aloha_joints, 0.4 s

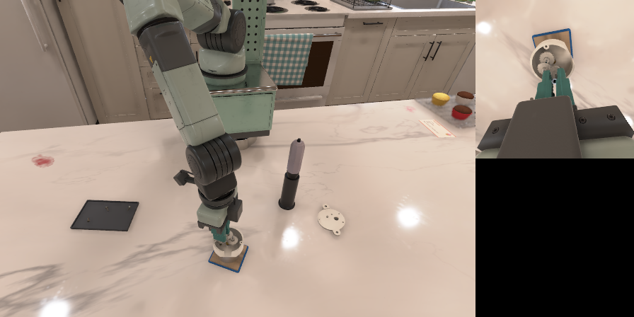R joints 34 59 34 99 -45 39 -35, 484 -106 83, -4 5 -100, 86 -51 -6, 10. Camera 847 -150 596, -76 16 -63, 19 98 2
[0.598, 1.026, 0.599, 1.728, -0.785, 0.689, -0.607, 0.11]

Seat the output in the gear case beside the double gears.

[0.542, 0.986, 0.540, 1.779, -0.840, 0.619, -0.519, 0.25]
